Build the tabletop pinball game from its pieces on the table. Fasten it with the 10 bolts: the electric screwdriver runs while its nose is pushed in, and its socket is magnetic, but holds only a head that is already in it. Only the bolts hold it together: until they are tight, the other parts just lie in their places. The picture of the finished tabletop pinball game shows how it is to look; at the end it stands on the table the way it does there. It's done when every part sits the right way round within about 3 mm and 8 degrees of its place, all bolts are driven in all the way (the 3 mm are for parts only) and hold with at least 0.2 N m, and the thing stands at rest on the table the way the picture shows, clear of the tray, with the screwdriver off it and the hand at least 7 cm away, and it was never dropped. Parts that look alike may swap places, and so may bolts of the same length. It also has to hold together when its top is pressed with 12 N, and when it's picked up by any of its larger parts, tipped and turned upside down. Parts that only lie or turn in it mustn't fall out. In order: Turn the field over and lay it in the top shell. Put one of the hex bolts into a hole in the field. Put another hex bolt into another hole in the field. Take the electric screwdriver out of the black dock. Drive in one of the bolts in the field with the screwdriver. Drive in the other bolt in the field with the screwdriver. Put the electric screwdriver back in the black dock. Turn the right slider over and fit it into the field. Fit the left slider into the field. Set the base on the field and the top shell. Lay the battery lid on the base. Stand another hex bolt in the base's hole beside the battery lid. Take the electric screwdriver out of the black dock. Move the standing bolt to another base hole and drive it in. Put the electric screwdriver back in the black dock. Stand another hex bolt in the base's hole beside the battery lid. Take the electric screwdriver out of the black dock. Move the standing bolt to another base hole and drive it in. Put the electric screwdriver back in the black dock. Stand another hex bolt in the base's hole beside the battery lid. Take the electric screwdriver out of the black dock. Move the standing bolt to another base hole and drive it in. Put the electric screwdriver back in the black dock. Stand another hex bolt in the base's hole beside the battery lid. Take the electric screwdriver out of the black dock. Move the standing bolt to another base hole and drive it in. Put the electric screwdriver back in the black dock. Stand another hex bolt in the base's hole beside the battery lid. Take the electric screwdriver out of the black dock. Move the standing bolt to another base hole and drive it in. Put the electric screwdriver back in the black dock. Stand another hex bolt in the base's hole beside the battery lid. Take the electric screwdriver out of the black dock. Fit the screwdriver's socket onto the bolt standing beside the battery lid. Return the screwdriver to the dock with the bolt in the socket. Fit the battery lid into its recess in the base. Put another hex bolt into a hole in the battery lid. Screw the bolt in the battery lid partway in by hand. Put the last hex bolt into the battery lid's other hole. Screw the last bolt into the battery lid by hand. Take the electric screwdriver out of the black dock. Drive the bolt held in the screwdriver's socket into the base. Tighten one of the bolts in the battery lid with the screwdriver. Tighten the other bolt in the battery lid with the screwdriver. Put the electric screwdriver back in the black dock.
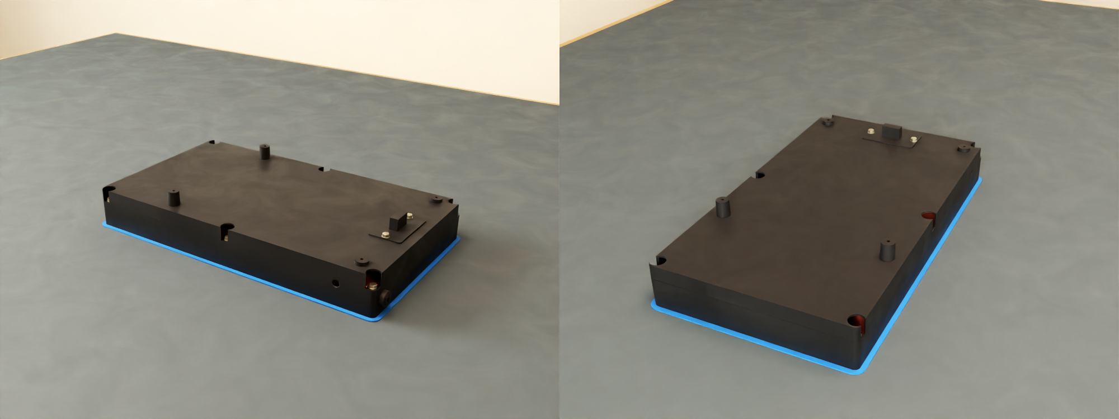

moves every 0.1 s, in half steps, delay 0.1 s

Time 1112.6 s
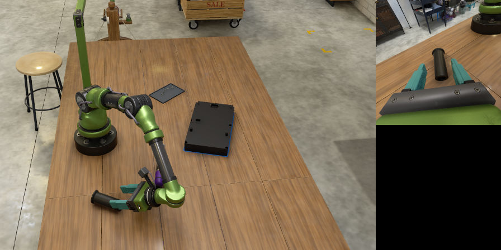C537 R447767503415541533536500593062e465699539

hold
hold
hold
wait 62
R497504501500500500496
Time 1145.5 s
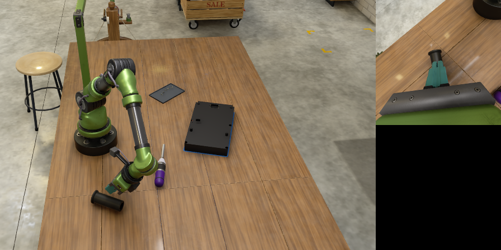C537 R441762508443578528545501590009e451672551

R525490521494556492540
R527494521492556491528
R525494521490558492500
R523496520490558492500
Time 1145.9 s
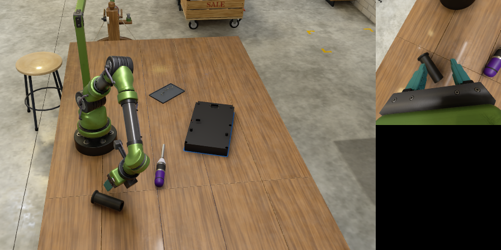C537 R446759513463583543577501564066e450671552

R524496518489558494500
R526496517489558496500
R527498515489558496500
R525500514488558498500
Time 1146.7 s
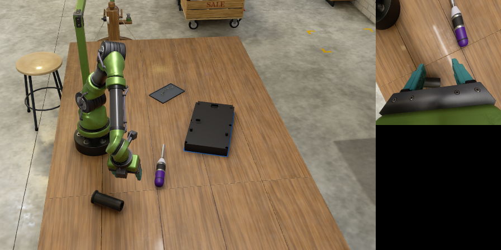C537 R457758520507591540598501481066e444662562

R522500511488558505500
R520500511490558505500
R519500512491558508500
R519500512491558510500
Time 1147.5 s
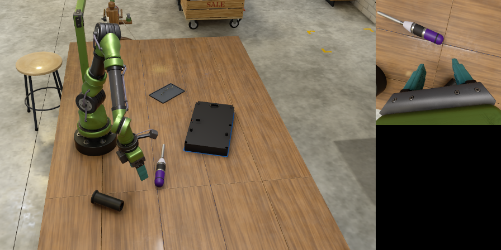C537 R465758525520597511547501412066e438655579

R515502513496558511500
R515502513498558512500
R514500515500558513500
R512500516503558511500e515504519
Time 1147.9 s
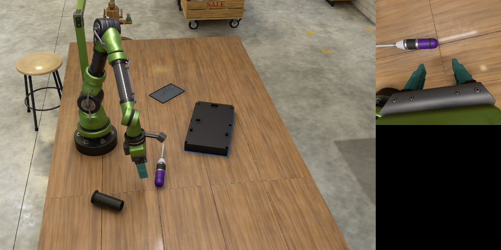C537 R469759528514599501505500400066e437654585

R513500517503558511500
R514500515505558512500
R515502518505558512500
R515504519505558510500
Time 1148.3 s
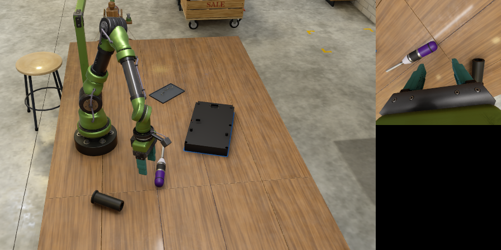C537 R472759532504600499462501407066e443656590

R515504519508558509500
R515504519510558509500
R517504520510558508500
R517504518511558506500
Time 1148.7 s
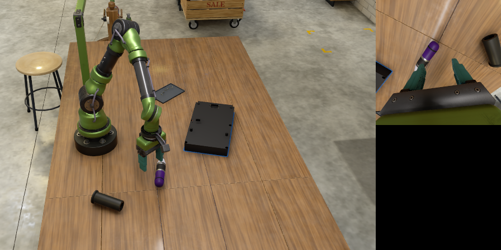C537 R475759536497600504426500433066e452660595

R517506518511556506500
R517506520511556506500
R517506518510552503500e541532517
R516506516510546501500e547540524
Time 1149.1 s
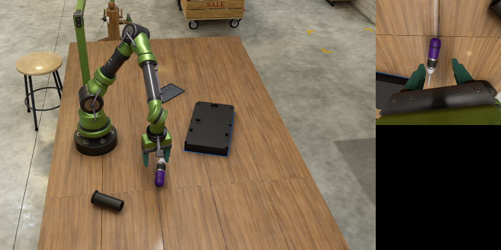C537 R479760541496599514404500471066e460665597

R513510513508538501500e544542521
R510512509506528500500e537538516
R506518506504518499500e530532510
R503522503
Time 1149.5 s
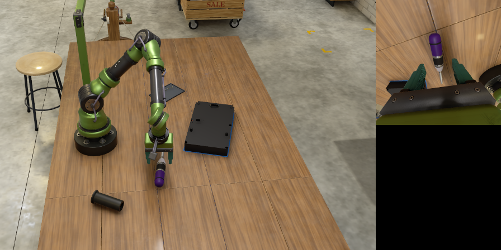C537 R482762544501598520400500500066e469674602

R500516500e514516502
hold
hold
hold
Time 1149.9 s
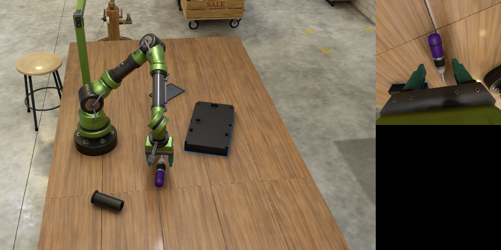C537 R482766544501598521400501504066e473678602

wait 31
R500502500500500500494
R501508496
R501520492
R500532487
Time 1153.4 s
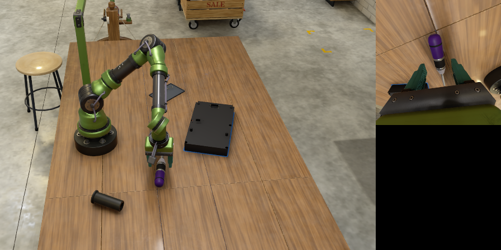C537 R482767543501598521400501504060e473678602

R499542485
R498546480
R498542480
R500534487
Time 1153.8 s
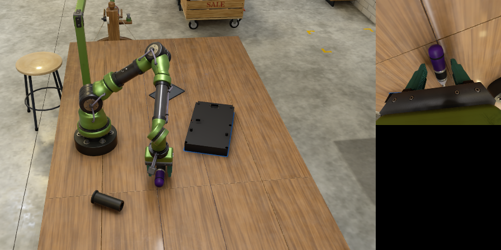C537 R482776540501598521400501503060e478684597

R501524492500502500500
R499514496
R499508497
hold
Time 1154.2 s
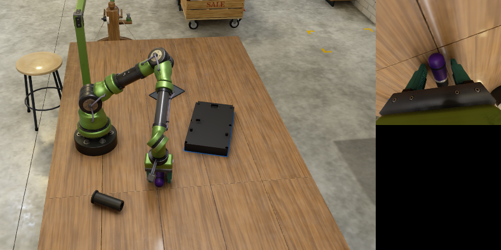C537 R482781538501598521400501504060e481687594

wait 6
R500500500500500500460
R500500500500500500460
R500500500500500500460
hold
hold
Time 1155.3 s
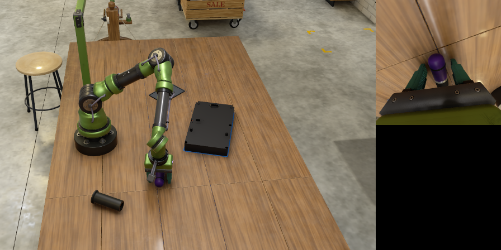C537 R482781538502598521400501504053e481688594

R500500500500500500460
R500500500500500500490
R500500500500500500490
R500500500500500500490
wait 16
R500492500
R500476500
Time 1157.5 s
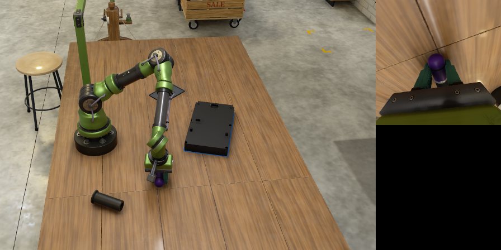C537 R482781538501598521400501504035e481688594

R504458495500496500500
R506442487500490500500
R509446473502482501500
R511462459502472501500
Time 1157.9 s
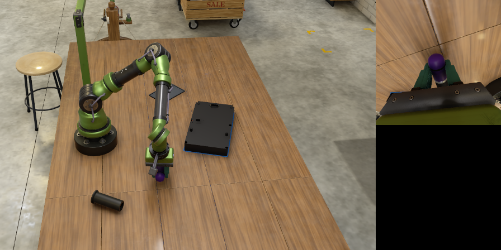C537 R482771536500598520400500499035e478683595

R512476451500466500500
R514484450501466498500
R515490448501466498500
R515494448500466500500
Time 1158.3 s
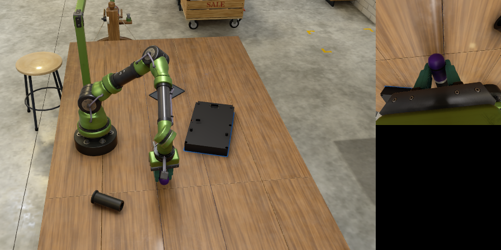C537 R485767525495598520404500474035e477681587

R515496448500466500500
R515496448502466501500
R515496448502466501500
R515498448500466500500
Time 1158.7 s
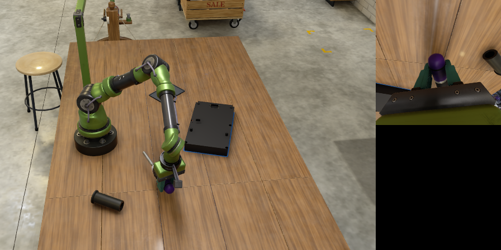C537 R489766514489598518414500449035e477684576

R515498446500466500500
R515498446500466500500
R515500448501466498500
R514502450500466500500
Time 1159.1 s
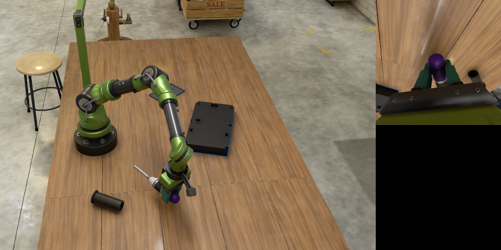C537 R492766502485598514430500428035e477689566

R514502450500466500500
R515506448500466500500
R515514448500466500500
R514526452500468500500
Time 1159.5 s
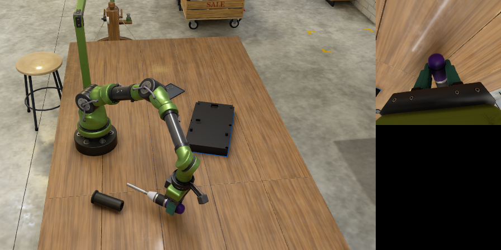C537 R495768491482598510452500412035e476695556

R509538465500478500500
R504544482
R502538494500498500500
R500526500
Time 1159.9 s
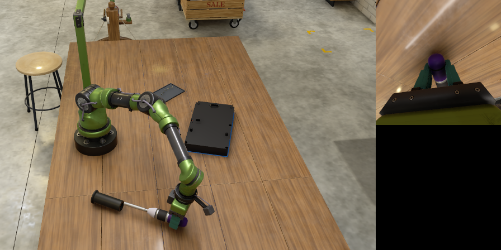C537 R497776484481598508464500407035e475704549

R497514501
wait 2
R500498500
hold
R500498500501500503500
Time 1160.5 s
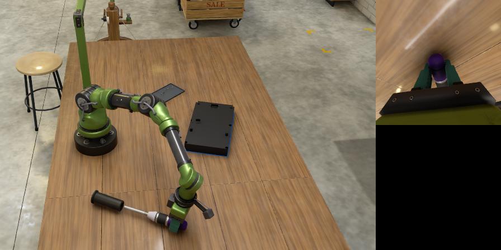C537 R497779484482598508464500407035e475705548

hold
hold
hold
hold
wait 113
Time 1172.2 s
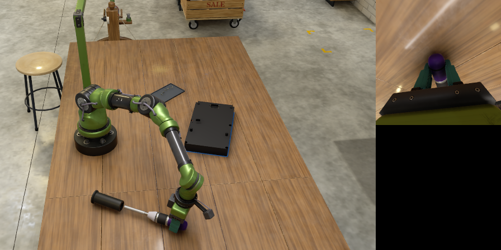C537 R497779484481598508464501407035e475706548

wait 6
R499500502
R499502504501498503500
R496504505501496504500
R492504506
R487500506
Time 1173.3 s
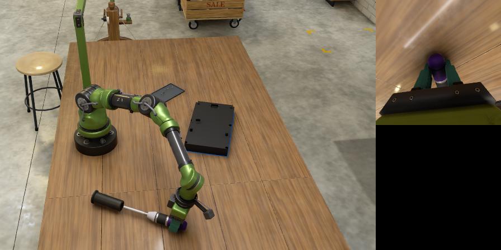C537 R497780485479598508466500406035e476706549

R480496508
R475498511
R469498511
R467498512
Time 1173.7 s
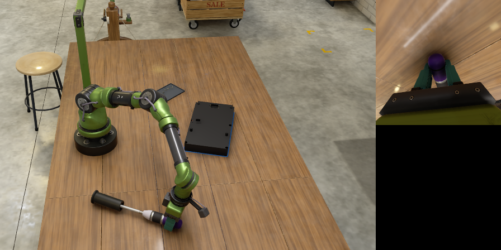C537 R492780487480598507466500406035e476702551

R466496514
R468498515
R466498514
R466498514
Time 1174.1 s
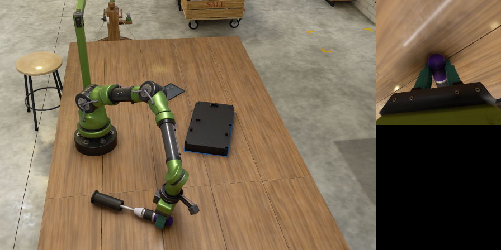C537 R485780490480598508466500406035e476697555

R471498512
R476498509
R479496508
R481496506
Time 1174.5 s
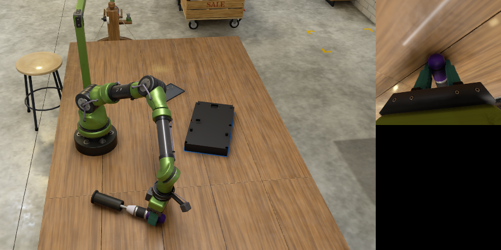C537 R478780492479598508466500406035e475693557

hold
hold
hold
hold
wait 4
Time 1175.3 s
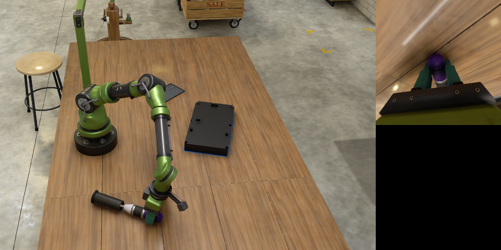C537 R477780493479598508466500406035e475692558

hold
R497498501
R493498502
R491498503
R490498505
R490498505
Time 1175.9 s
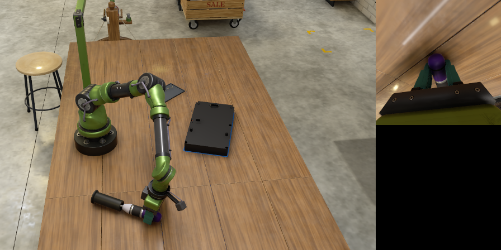C537 R475780493479598508466500406035e474691558

R490498505
R492498504
R493498502
R493498502
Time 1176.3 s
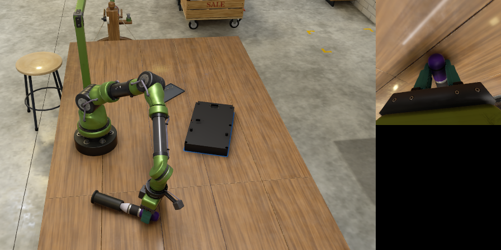C537 R473780494479598508466500406035e474690559

R492498504
R494498504
hold
R497498501
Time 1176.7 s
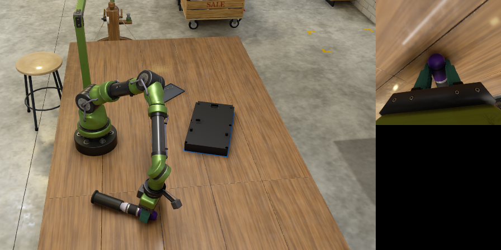C537 R472780495480598507466500406035e474689559

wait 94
R498496499
R498490499
R496484501
R496480501
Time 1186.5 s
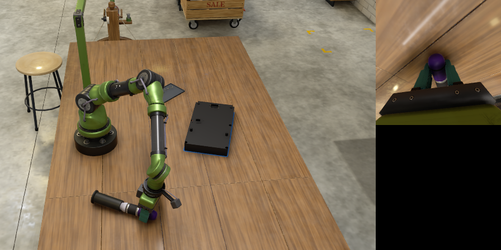C537 R472780495480598507466500406035e473689559

R494474500
R491466501
R491462501
R489460501503500505500
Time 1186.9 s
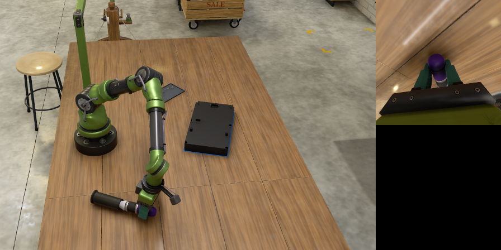C537 R471776495481598507466500406035e472686560

R487458502
R485456501
R482456503
R482460505501500503500
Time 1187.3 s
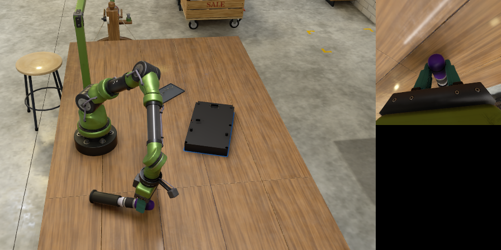C537 R469768496481598508466501406035e470682562

R480460504
R479460506501500504500
R479460506
R477462505
